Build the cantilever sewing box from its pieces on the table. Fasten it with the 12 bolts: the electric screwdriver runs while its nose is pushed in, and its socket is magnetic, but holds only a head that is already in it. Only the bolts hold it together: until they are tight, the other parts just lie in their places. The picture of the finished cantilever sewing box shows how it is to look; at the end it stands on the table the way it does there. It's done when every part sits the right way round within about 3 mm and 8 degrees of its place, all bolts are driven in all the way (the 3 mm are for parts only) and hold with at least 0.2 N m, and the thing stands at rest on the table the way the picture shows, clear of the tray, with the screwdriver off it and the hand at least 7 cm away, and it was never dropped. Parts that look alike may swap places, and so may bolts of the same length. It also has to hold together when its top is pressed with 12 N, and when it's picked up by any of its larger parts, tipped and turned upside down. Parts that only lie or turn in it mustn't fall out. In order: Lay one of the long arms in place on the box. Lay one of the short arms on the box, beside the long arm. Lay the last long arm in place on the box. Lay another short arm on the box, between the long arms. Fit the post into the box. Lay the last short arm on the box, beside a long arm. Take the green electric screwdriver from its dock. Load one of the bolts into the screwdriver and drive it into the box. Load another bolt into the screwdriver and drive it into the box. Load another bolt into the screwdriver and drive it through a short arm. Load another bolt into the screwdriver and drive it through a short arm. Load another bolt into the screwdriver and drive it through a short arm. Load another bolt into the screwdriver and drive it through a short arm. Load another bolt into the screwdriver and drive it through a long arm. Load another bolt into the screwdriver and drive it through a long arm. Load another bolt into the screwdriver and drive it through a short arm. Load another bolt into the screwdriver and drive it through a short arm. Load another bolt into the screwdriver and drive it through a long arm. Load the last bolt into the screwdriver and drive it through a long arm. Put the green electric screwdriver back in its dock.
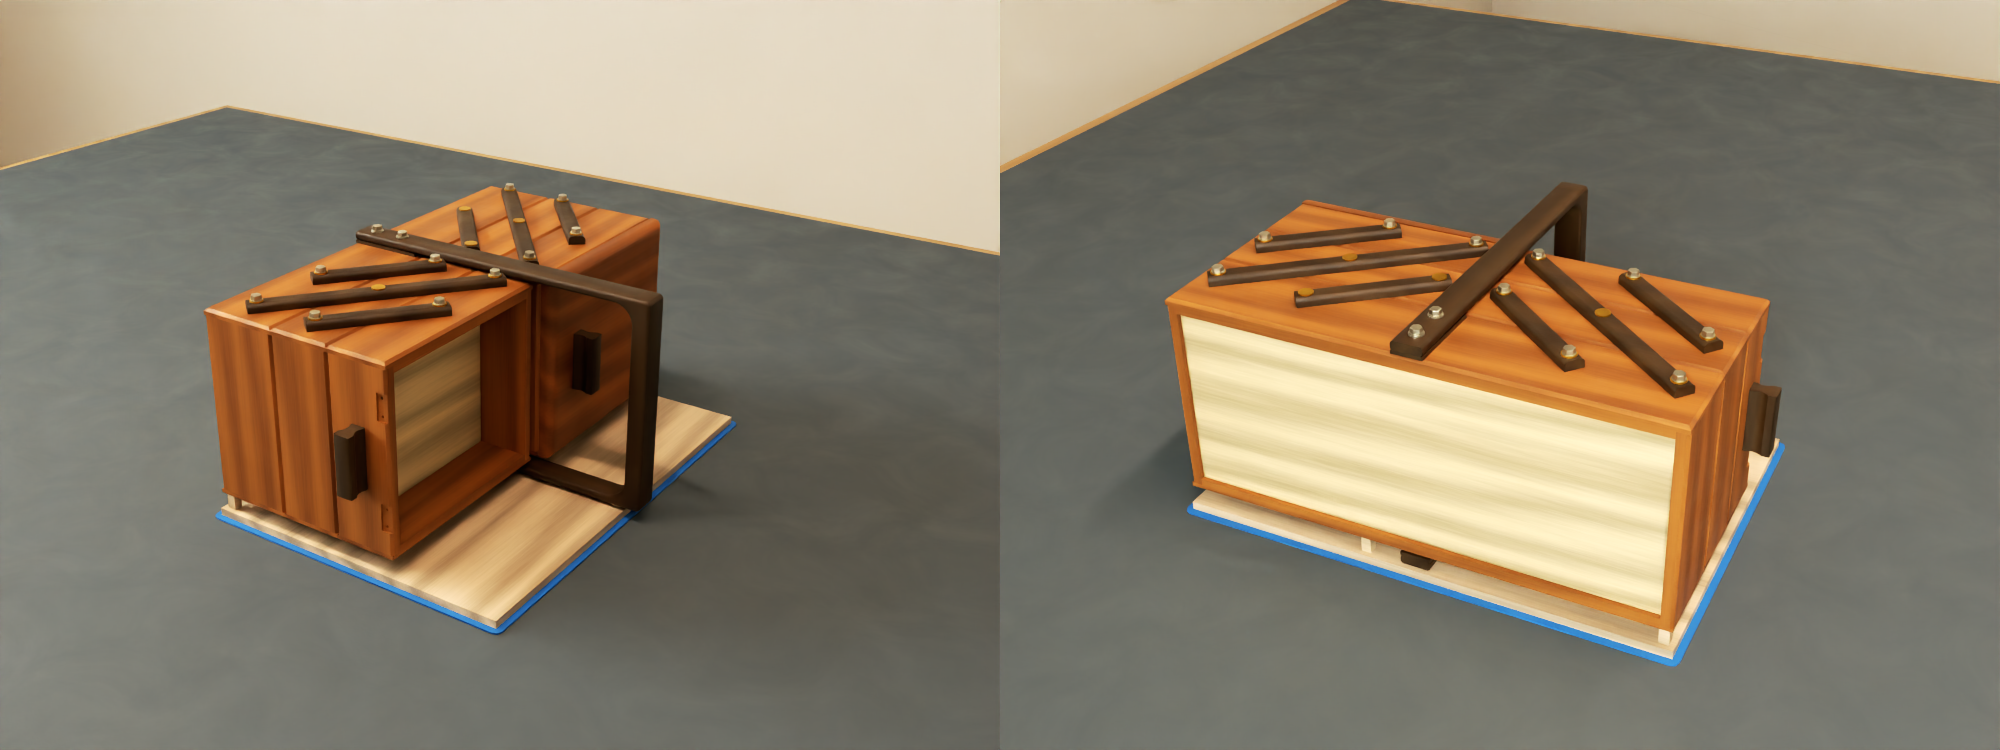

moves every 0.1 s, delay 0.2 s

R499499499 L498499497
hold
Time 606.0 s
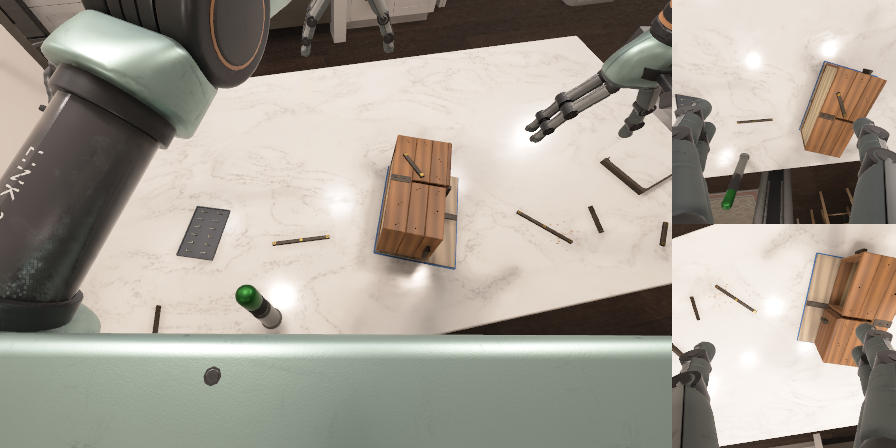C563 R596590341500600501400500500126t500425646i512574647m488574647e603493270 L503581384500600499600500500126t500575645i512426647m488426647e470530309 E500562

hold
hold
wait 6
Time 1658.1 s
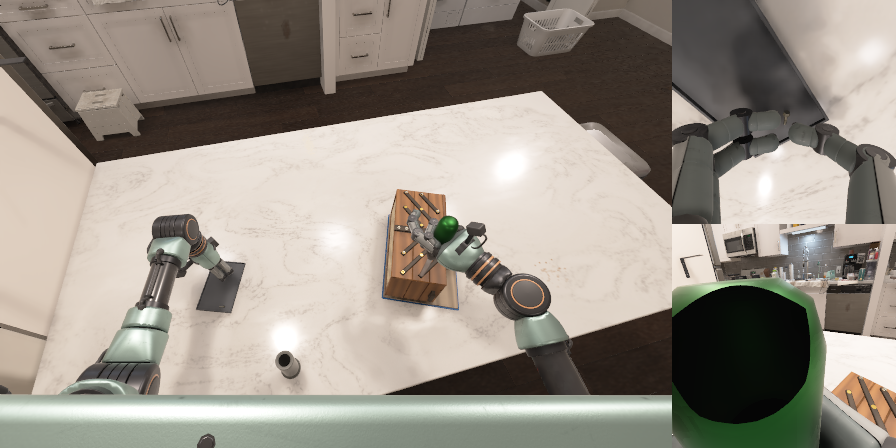C556 R537625339435505576576501565000t500506636i512469559m488469560e589623216 L413694341508599511427498568007t500513630i512489630m488489631e417627257 E500556

Ri497542462m504542460 L501499500500494499500
Ri497542462m504542460 L501498501499487498500
Ri497542462m504542460 L500498502498481497500
Ri497542462m504542460 L500498502498477496500
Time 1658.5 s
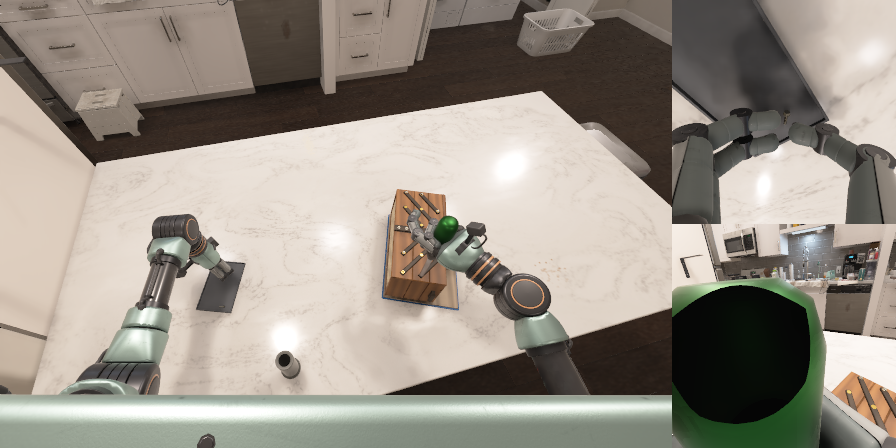C556 R537625339435505576576501565000t500506636i512469559m488469560e589623216 L413694341508599511424499565007t500513630i512489630m488489631e417627257 E500556

Ri497542462m504542460 L500498501498475496500
Ri497542462m504542460 L500498501499474497500
Ri497542462m504542460 L499499501499476498500
Ri497542462m504542460 L499500500499480498500
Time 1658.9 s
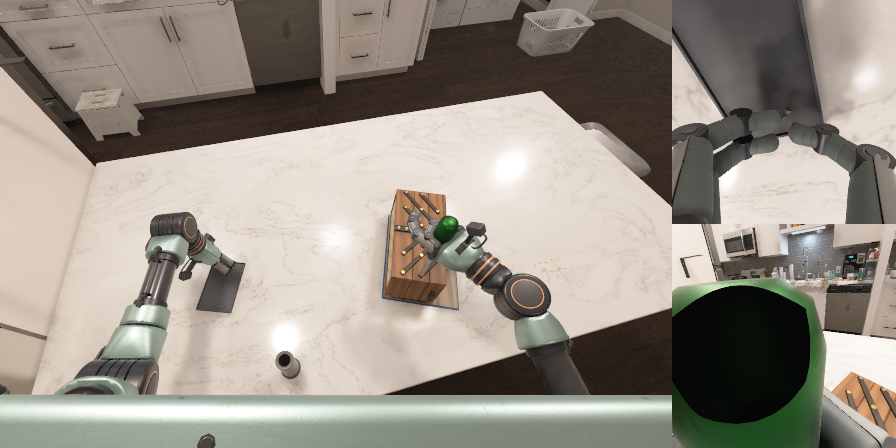C556 R537625339435505576576501565000t500506636i512469559m488469560e589623216 L414694341510599511410504542007t500513630i512489630m488489631e416627258 E500556

Ri497542462m504542460 L500500500500484499500
Ri497542462m504542460 L501500499500488500500
Ri497542462m504542460 L501500499500493501500
Ri497542462m504542460
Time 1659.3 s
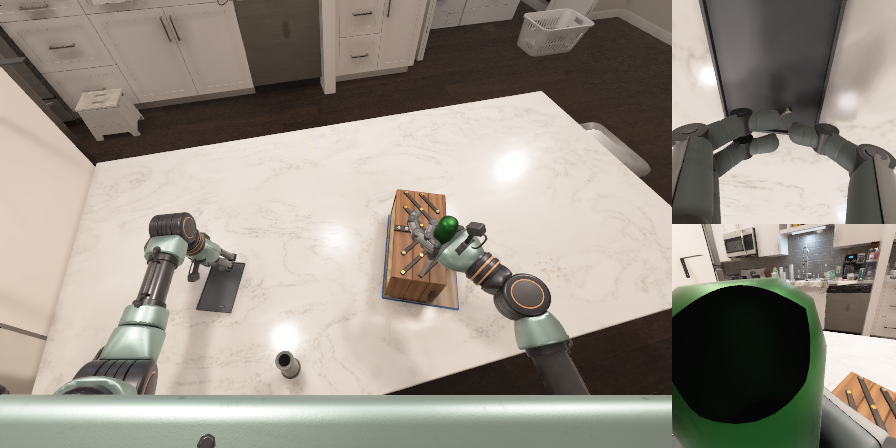C556 R537625339435505576576501565000t500506636i512469559m488469560e589623216 L414694342509599513401508507007t500513630i512489630m488489631e416627258 E500556

Ri497542462m504542460
Ri497542462m504542460
Ri497542462m504542460
Ri497542462m504542460
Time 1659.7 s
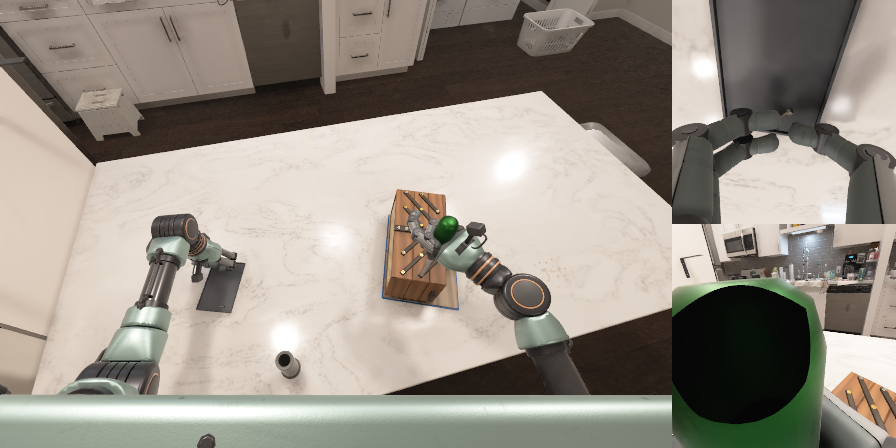C556 R537625339435505576576501565000t500506636i512469559m488469560e589623216 L414694341507599513400507501007t500513630i512489630m488489631e417627258 E500556

Ri497542462m504542460
Ri497542462m504542460
Ri497542462m504542460
Ri497542462m504542460
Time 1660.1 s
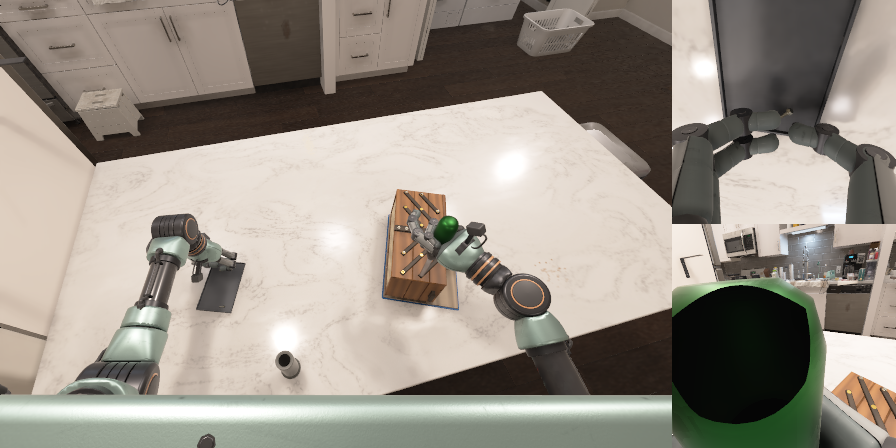C556 R537625339435505576576501565000t500506636i512469559m488469560e589623216 L414694341507599513400507501007t500513630i512489630m488489631e417627258 E500556

Ri497542462m504542460
Ri497542462m504542460
Ri497542462m504542460
Rt500508496i497542462m504542460
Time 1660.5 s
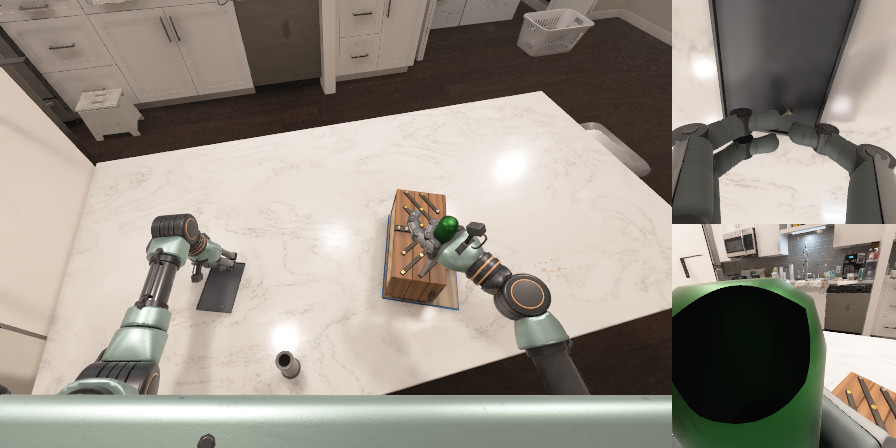C556 R537625339435505576576501565000t500506636i512469559m488469560e589623216 L414694341507599513400507501007t500513630i512489630m488489631e417627258 E500556

Ri497542462m504542460 L501499500500501500500
Ri497542462m504542460 L501500500500503500500
Ri497542462m504542460 L501501500500503500500
Ri497542462m504542460 L500502500500503500500
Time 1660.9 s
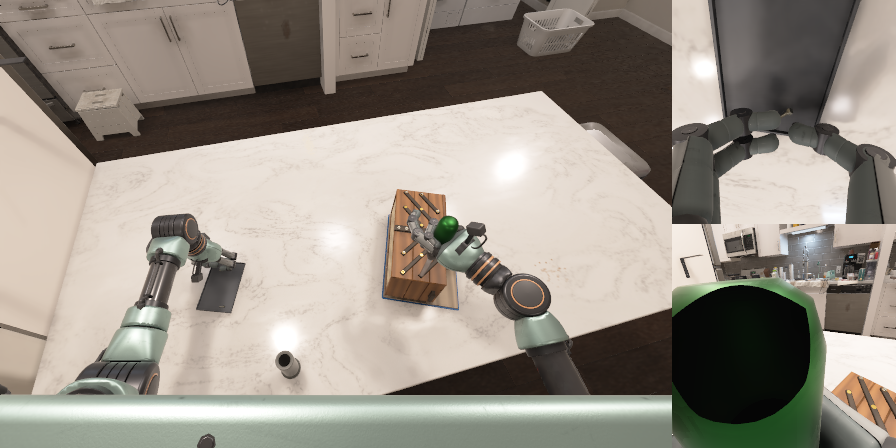C556 R537625339435505576576501565000t500506636i512470559m488469560e589623216 L414694342507599513400507502007t500513630i512489630m488489631e417627258 E500556

Ri497542462m504542460 L500503500
Ri497542462m504542460 L500504500
Ri497542462m504542460 L501505500
Ri497542462m504542460 L501505500
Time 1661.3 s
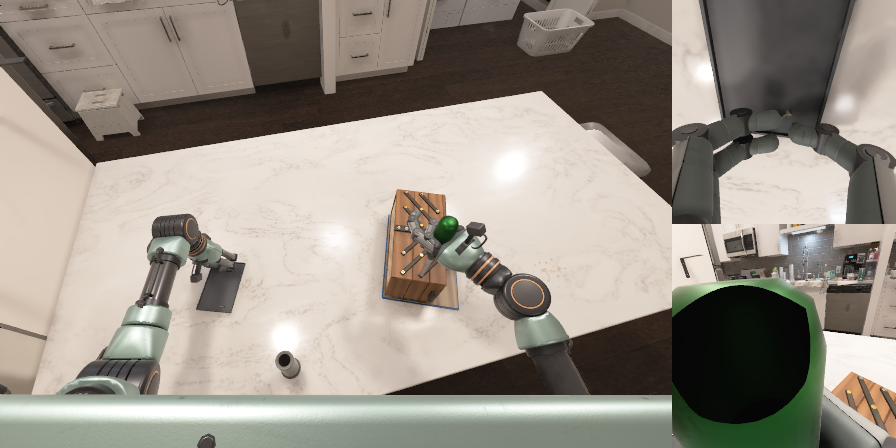C556 R537625339435505576576501565000t500506636i512470559m488469560e589623216 L414695342508599513400507506007t500513630i512489630m488489631e417627258 E500556

Ri497542462m504542460 L501503500
Ri497542462m504542460 L500502500
Ri497542462m504542460
Ri497542462m504542460 L501501499
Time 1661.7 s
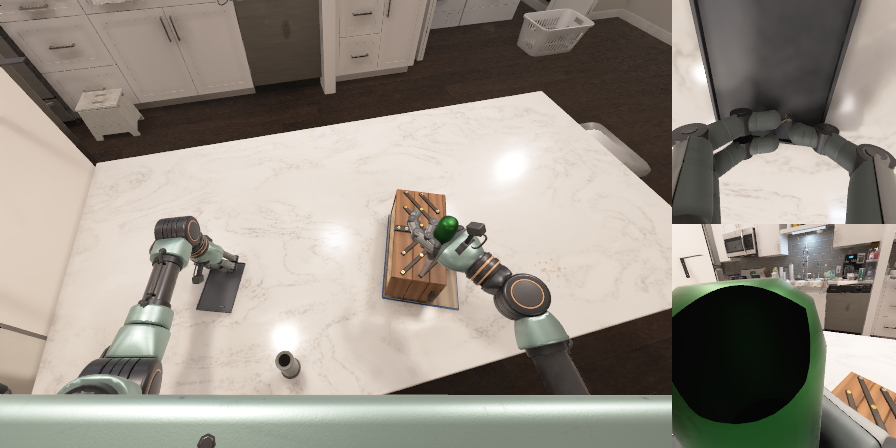C556 R537625339435505576576501565000t500506636i512470559m488469560e589623216 L414698342508599513400507506007t500513630i512489630m488489631e418627259 E500556

Ri497542462m504542460 L501502499
Ri497542462m504542460 L500499500
Ri497542462m504542460 L501499499
Ri497542462m504542460
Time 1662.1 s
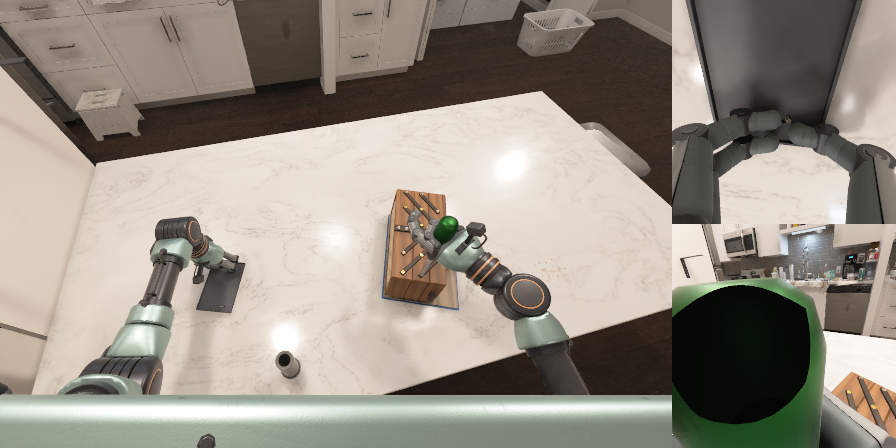C556 R537625339435504576576501565000t500506636i512470559m488469560e589623216 L414698342508599513400507506007t500512630i512489630m488489631e418627259 E500556

Ri497542462m504542460
Ri496542462m504542460
Ri496542462m504542460 Lt500500499
Ri496542462m504542460
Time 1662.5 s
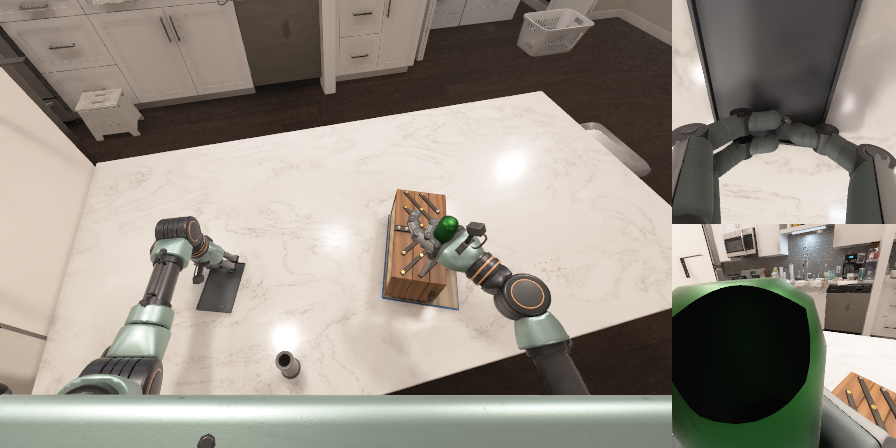C556 R537625339435505576576501565000t500506636i512470559m488469560e589623216 L414698342508599513400507506007t500512630i512489630m488489631e418627259 E500556

Rt500507496i496542462m504542460
Ri496542462m504542460
Ri496542462m504542460 L500499500
Ri496542462m504542460
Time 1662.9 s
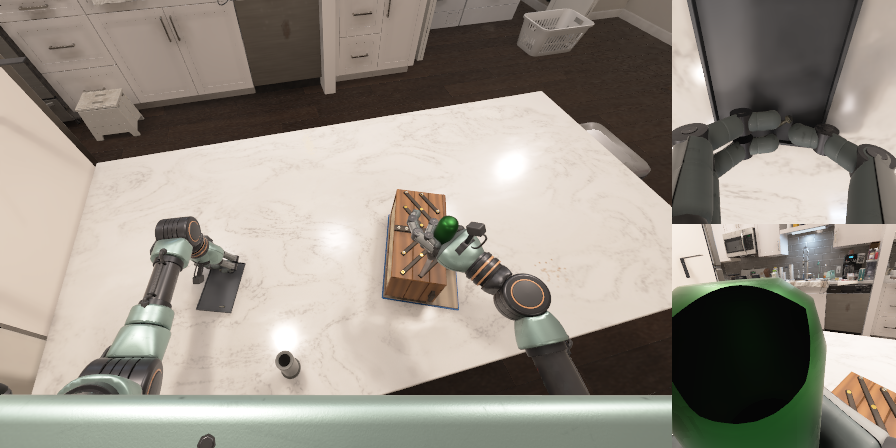C556 R537625339435505576576501565000t500507636i512470559m488469560e589623216 L414698342508599513400507506007t500512629i512489630m488489631e418627259 E500556

Ri496542462m504542460 Lt500500501
Ri496542462m504542460
Ri496542462m504542460
Ri496542462m504542460 L501500499t500498499i500502500m500502499
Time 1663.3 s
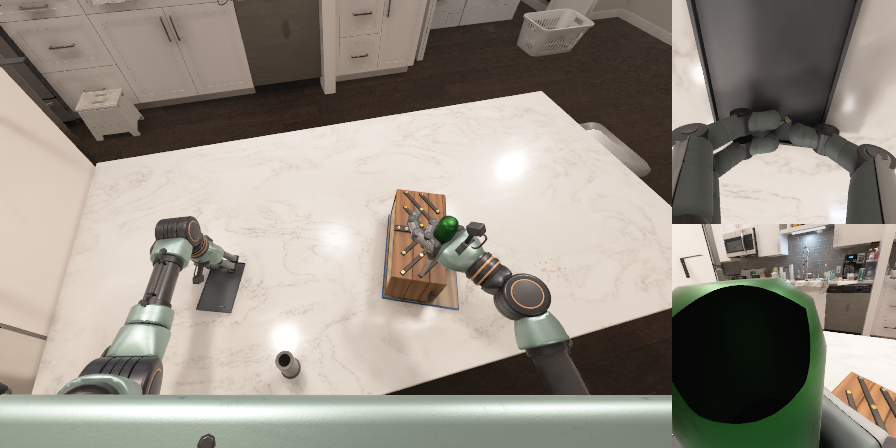C556 R537625339435505576576501565000t500507636i512469559m488469560e589623216 L414698342508599513400507506007t500512629i512489630m488489631e418627259 E500556

Rt500507497i496542462m504542460 Lt500496498i500503499m500503499
Ri496542462m504542460 L501501499t500495497i500504498m500504498
Ri496542462m504542460 Lt500496498m500504499
Ri496542462m504542460 Lt500497499i500503499m500503499
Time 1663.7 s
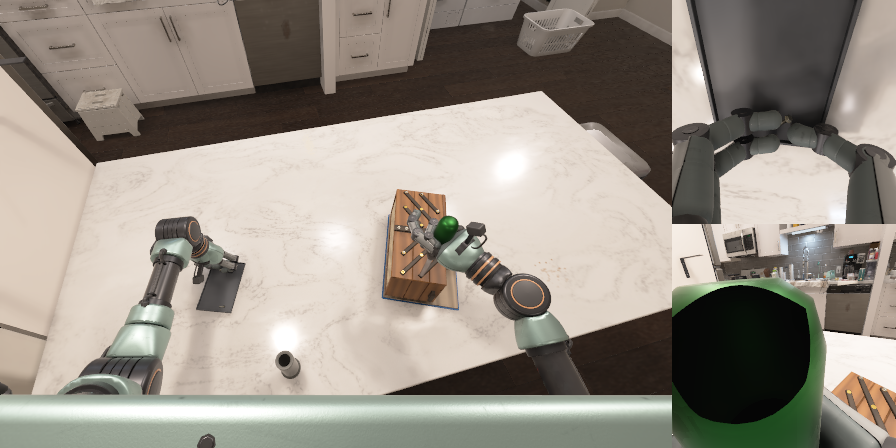C556 R537625339435504576576501565000t500507636i512469559m488469560e589623216 L414698342508599513400507506004t500511629i512490630m488490630e418627259 E500556

Ri496542462m504542460 L501499500
Ri496542462m504542460 Lt500498500m500502500
Ri496542462m504542460 L500500500i500503499
Ri496542462m504542460 Lt500497499
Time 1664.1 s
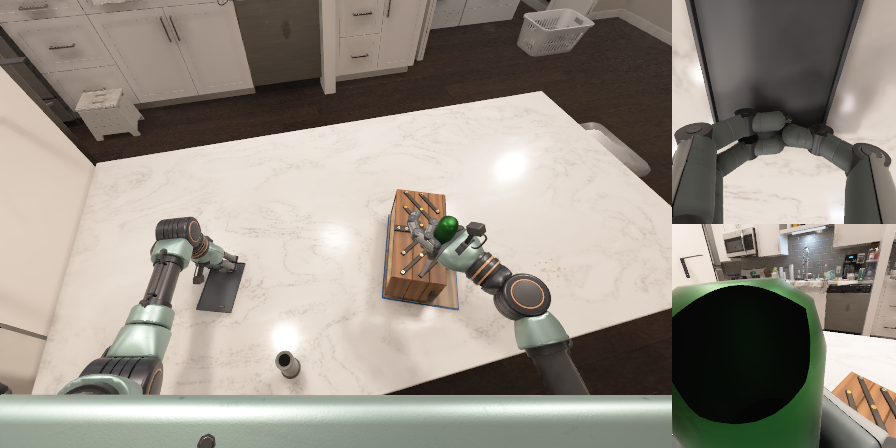C556 R537625339435504576576501565000t500506636i512469559m488469560e589623216 L414698342508599513400507506000t500507627i512493629m488493629e418627259 E500556

Ri496542462m504542460 Li500503499m500502499
Ri496542462m504542460 L501500499i500502500m500502500
Ri496542462m504542460 Lt500500501i500501501m500500501
Rt500507497i496542462m504542460
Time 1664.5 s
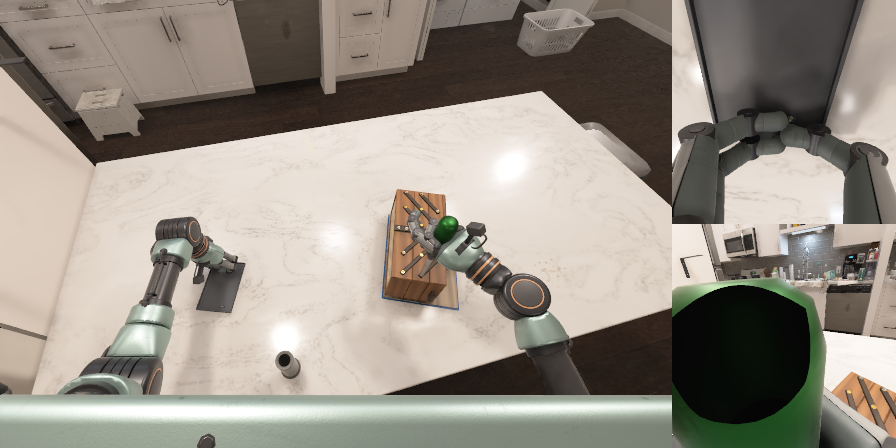C556 R537625339435504576576501565000t500506636i512469559m488469560e589623216 L414698342508599513400507506000t500506627i512495629m488495629e418627259 E500556

Ri496542462m504542460 L500501500t500499500m500501500
Ri496542462m504542460 Li500501500
Ri496542462m504542460 L500500499
Ri496542462m504542460
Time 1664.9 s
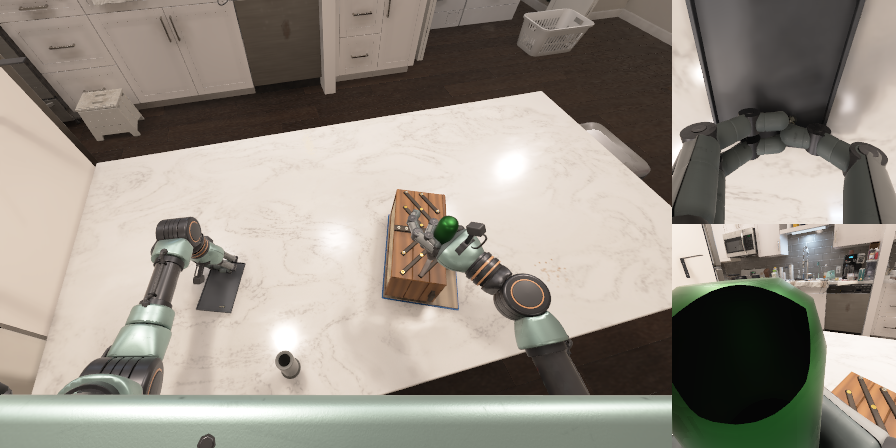C556 R537625339435504576576501565000t500506636i512469559m488469560e589623216 L414699342508599513400507506000t500506628i512495629m488495630e418627259 E500556

Ri496542462m504542460
Ri496542462m504542460 L500500500
Ri496542462m504542460
Ri496542462m504542460
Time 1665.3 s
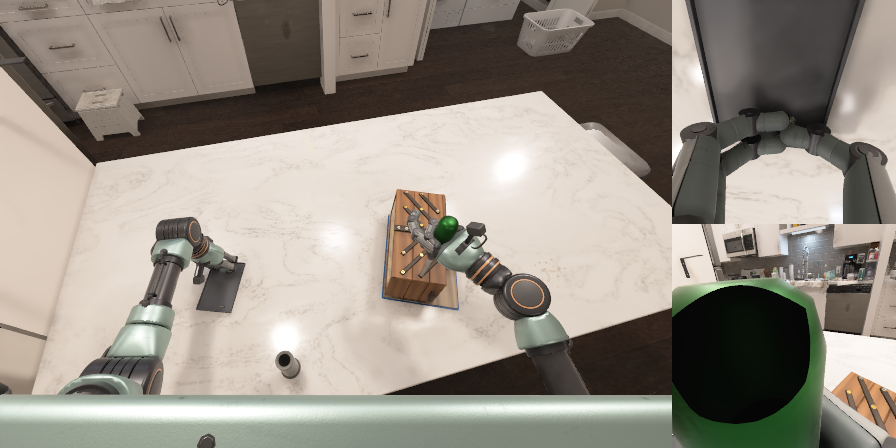C556 R537625339435504576576501565000t500506637i512469559m488469560e589623216 L414698342508599513400507506000t500506628i512495629m488495630e418627259 E500556

Ri496542462m504542460
Ri496542462m504542460
Ri496542462m504542460
Ri496542462m504542460
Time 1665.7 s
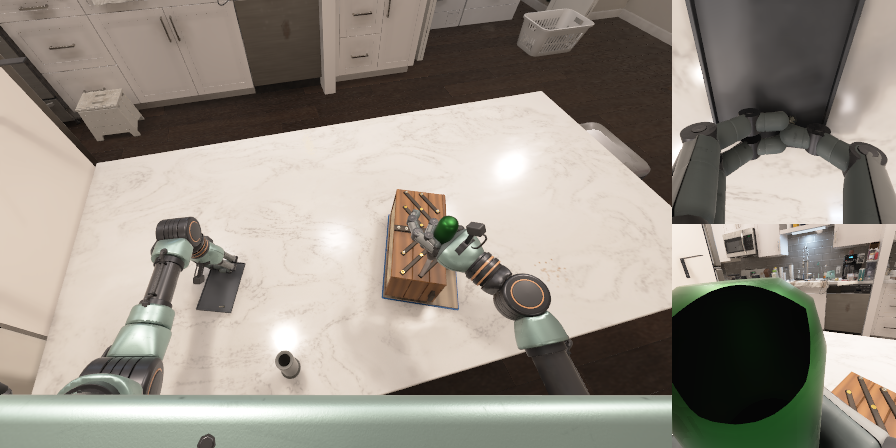C556 R537625339435504576576501565000t500506637i512469559m488469560e588623216 L414698342508599513400507505000t500506628i512495629m488495630e418627259 E500556

Ri496542462m504542460
Rt500508496i496542462m504542460
Ri496542462m504542460
Ri496542462m504542460
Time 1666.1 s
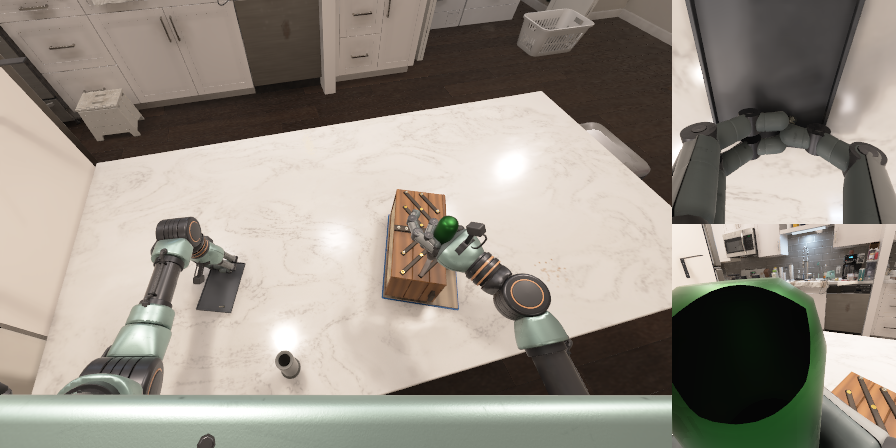C556 R537625339435504576576501565000t500506637i512469559m488469560e589623216 L414699342508599513400507505000t500506628i512495629m488495630e418627259 E500556

Ri496542462m504542460
Ri496542462m504542460
Ri496542462m504542460
Ri496542462m504542460
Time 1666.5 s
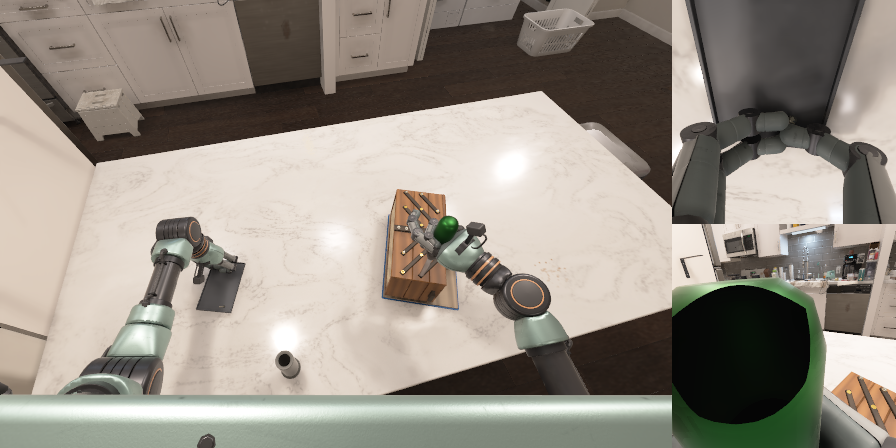C556 R537625339435504576576501565000t500506636i512469559m488469560e589623216 L414699342508599513400507505000t500506628i512495629m488495630e418627259 E500556

Ri496542462m504542460
Ri496542462m504542460
Ri496542462m504542460
Ri496542462m504542460
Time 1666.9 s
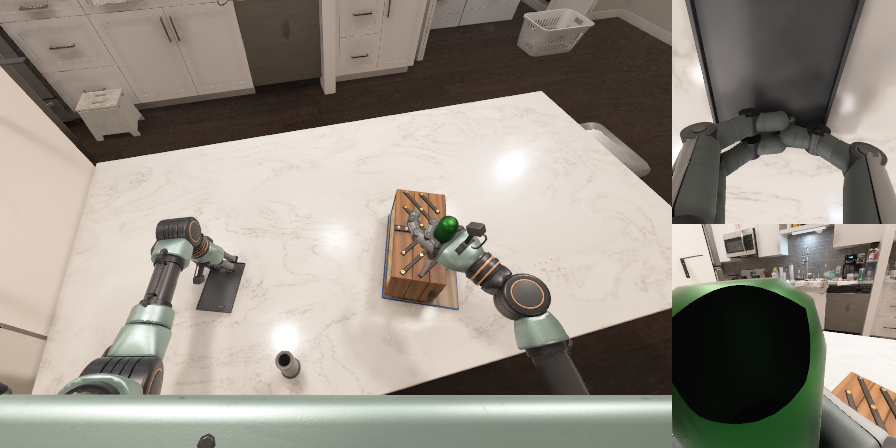C556 R537625339435504576576501565000t500506636i512469559m488469560e589623216 L414699342508599513400507505000t500506628i512495629m488495630e418627259 E500556

Ri496542462m504542460
Ri496542462m504542460
Ri496542462m504542460
Ri496542462m504542460
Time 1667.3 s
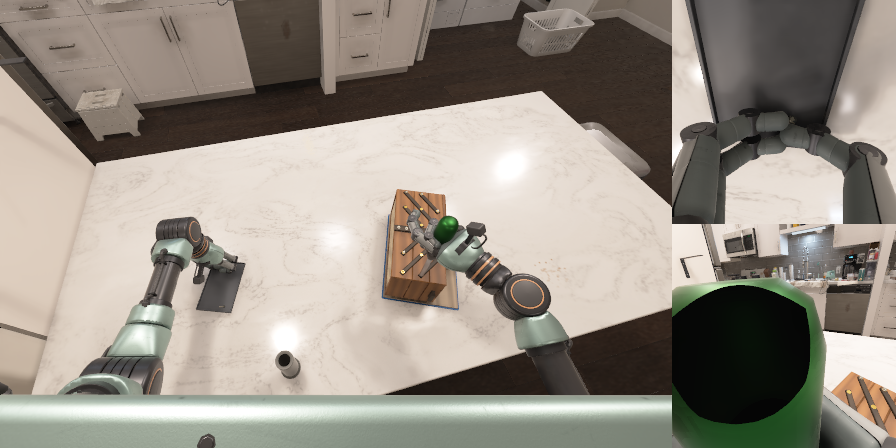C556 R537625339435504576576501565000t500506636i512469559m488469560e589623216 L414699342508599513400507505000t500506628i512495629m488495630e418627259 E500556

Ri496542462m504542460
Ri496542462m504542460
Ri496542462m504542460
Ri496542462m504542460
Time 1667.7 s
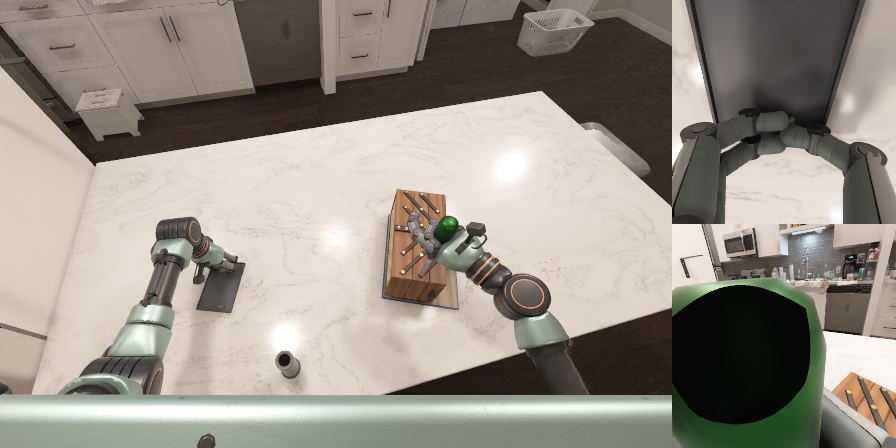C556 R537625339435504576576501565000t500506636i512469559m488469560e589623216 L414699342508599513400507505000t500506628i512495629m488495630e418627259 E500556

Ri496542462m504542460
Ri496542462m504542460
Ri496542462m504542460
Ri496542462m504542460
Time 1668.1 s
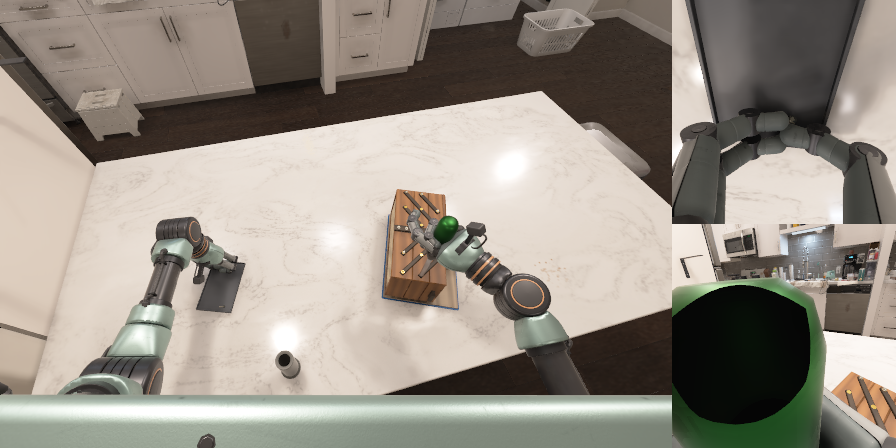C556 R537625339435504576576501565000t500506636i512469559m488469560e589623216 L414699342508599513400507505000t500506628i512495629m488495630e418627259 E500556

Ri496542462m504542460
Ri496542462m504542460
Ri496542462m504542460
Ri496542462m504542460
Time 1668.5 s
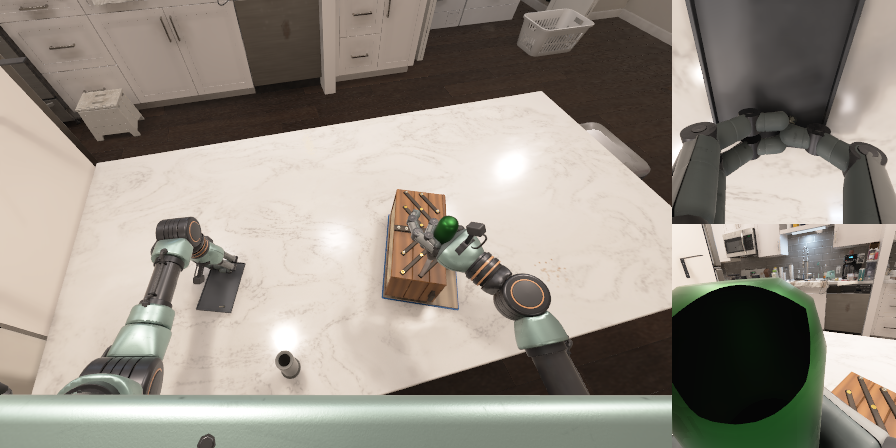C556 R537625339435504576576501565000t500506636i512469559m488469560e589623216 L414699342508599513400507505000t500506628i512495629m488495630e418627259 E500556

Ri496542462m504542460
Ri496542462m504542460
Rt500509495i496542462m504542460
Ri496542462m504542460
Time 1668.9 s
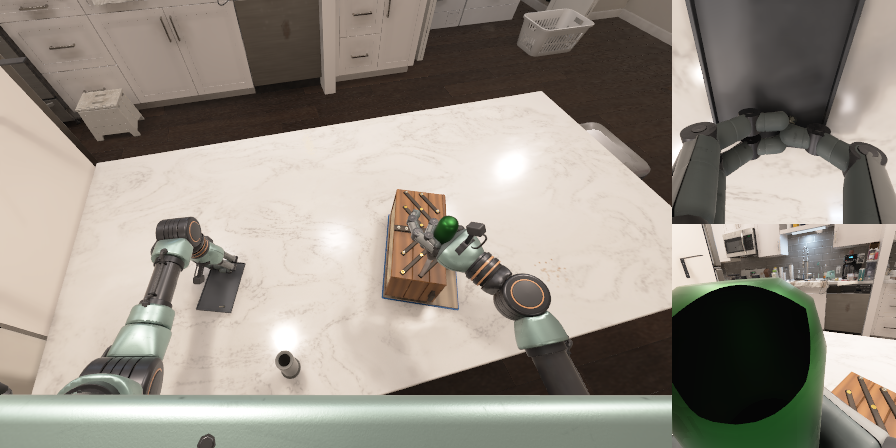C556 R537625339435504576576501565000t500506636i512469559m488469560e589623216 L414699342508599513400507505000t500506628i512495629m488495630e418627259 E500556

Ri496542462m504542460
Rt500508496i496542462m504542460
Ri496542462m504542460
Ri496542462m504542460
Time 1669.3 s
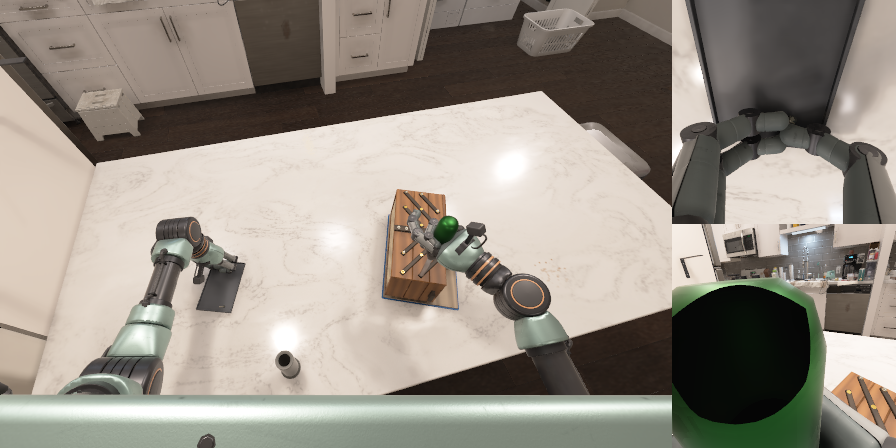C556 R537625339435504576576501565000t500507636i512470559m488469560e589623216 L414699342508599513400507505000t500506628i512495629m488495630e418627259 E500556

Ri496542462m504542460
Ri496542462m504542460
Ri496542462m504542460
Ri496542462m504542460
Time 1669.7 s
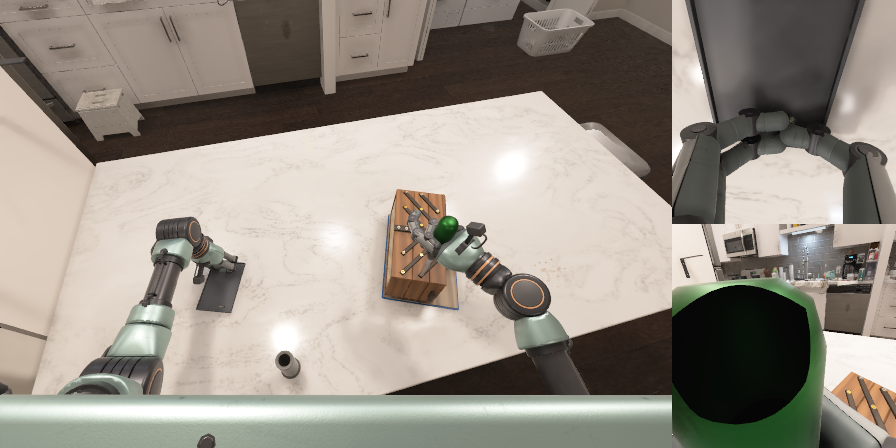C556 R537625339435504576576501565000t500507636i512470559m488469560e589623216 L414699342508599513400507505000t500506628i512495629m488495630e418627259 E500556

Ri496542462m504542460
Ri496542462m504542460
Rt500508497i496542462m504542460
Ri496542462m504542460
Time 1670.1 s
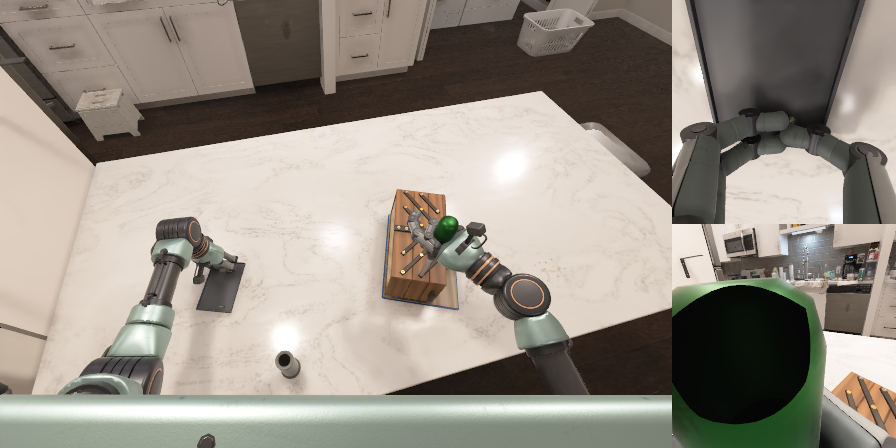C556 R537625339435504576576501565000t500507636i512469559m488469560e589623216 L414699342508599513400507505000t500506628i512495629m488495630e418627259 E500556

Ri496542462m504542460
Ri496542462m504542460
Ri496542462m504542460
Ri496542462m504542460
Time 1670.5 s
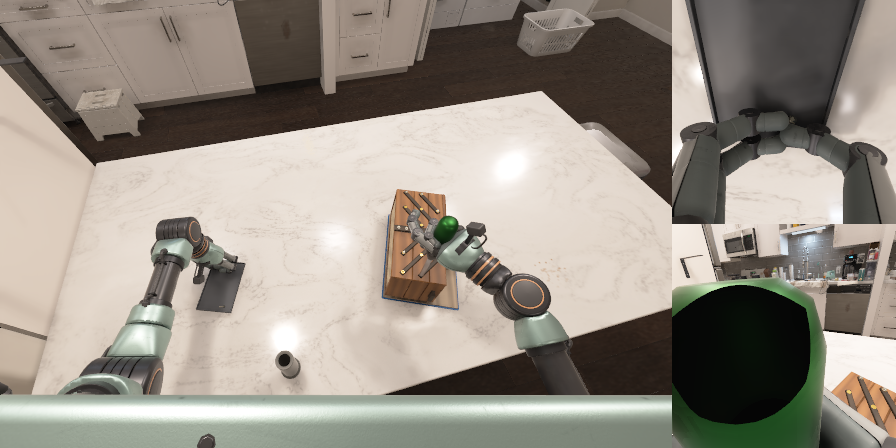C556 R537625339435504576576501565000t500506637i512470559m488469560e589623216 L414699342508599513400507505000t500506628i512495629m488495630e418627259 E500556

Ri496542462m504542460
Ri496542462m504542460
Ri496542462m504542460
Ri496542462m504542460
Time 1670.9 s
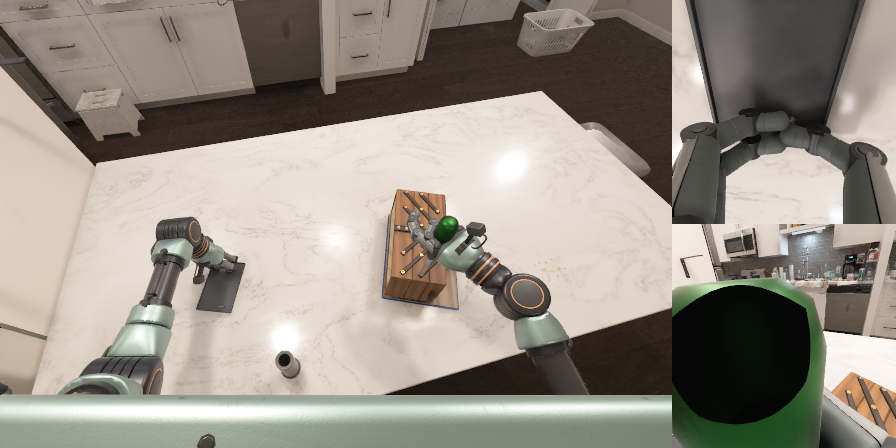C556 R537625339435504576576501565000t500506637i512470559m488469560e589623216 L414699342508599513400507505000t500506628i512495629m488495630e418627259 E500556

Rt500509495i496542462m504542460
Ri496542462m504542460
Ri496542462m504542460
Ri496542462m504542460
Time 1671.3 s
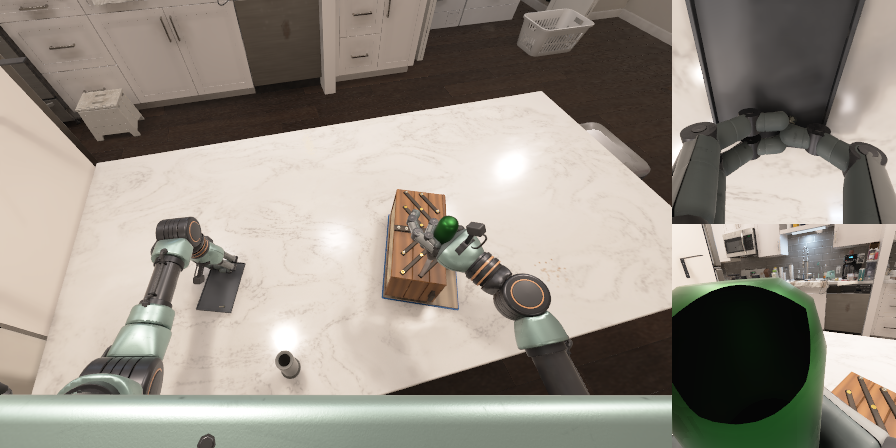C556 R537625339435504576576501565000t500506637i512470559m488469560e589623216 L414698342508599513400507505000t500506628i512495629m488495630e418627259 E500556

Ri496542462m504542460
Ri496542462m504542460
Ri496542462m504542460
Ri496542462m504542460
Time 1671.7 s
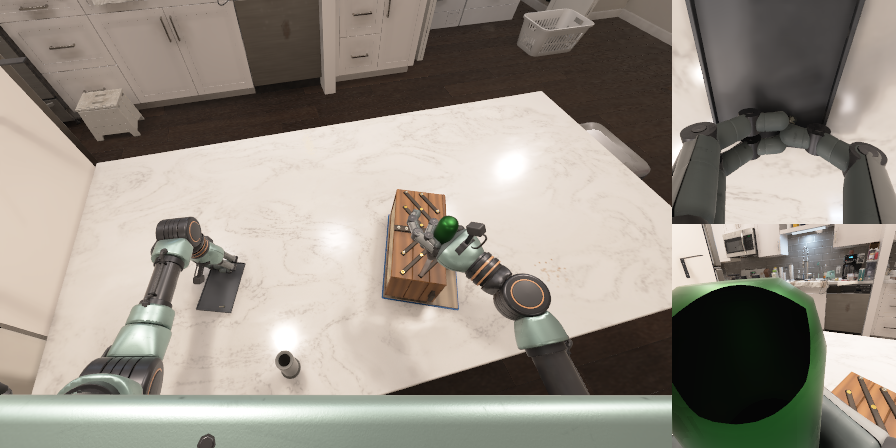C556 R537625339435504576576501565000t500507636i512470559m488469560e589623216 L414699342508599513400507505000t500506628i512495629m488495630e418627259 E500556

Rt500508496i496542462m504542460
Ri496542462m504542460
Ri496542462m504542460
Ri496542462m504542460
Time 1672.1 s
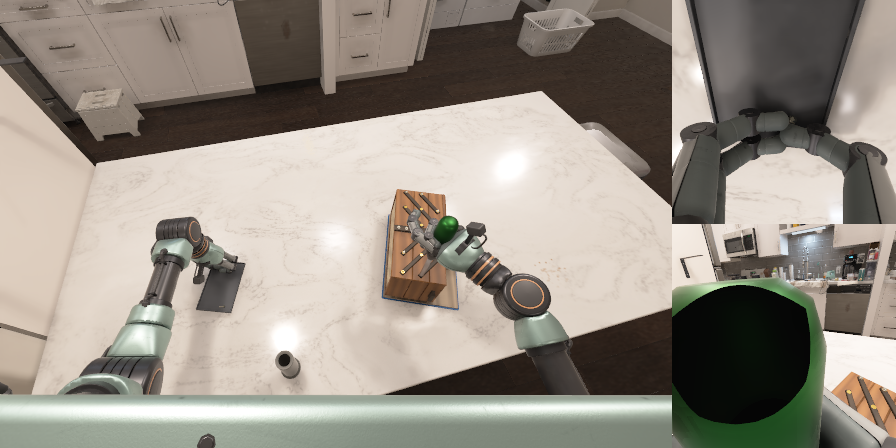C556 R537625339435504576576501565000t500507636i512470559m488469560e589623216 L414698342508599513400507505000t500506628i512495629m488495630e418627259 E500556

Ri496542462m504542460
Ri496542462m504542460
R500501498i496542462m504542460
R500498498i496542462m504542460 L500498500
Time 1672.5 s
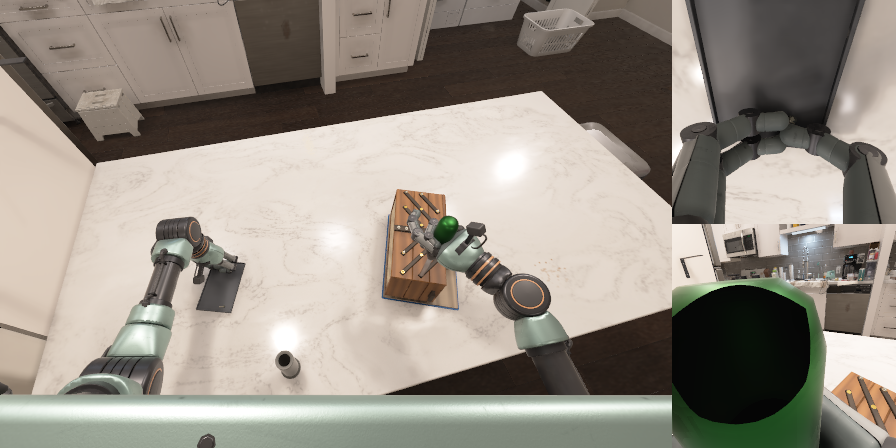C556 R537625339435504576576501565000t500507636i512470559m488469560e589623216 L414698342508599513400507505000t500506628i512495629m488495630e418627259 E500556

R500495498i496542462m504542460 L500496500
R500493498i496542462m504542460 L500494499
R500491498i496542462m504542460 L500492499
R499487499i496542462m504542460 L500490499
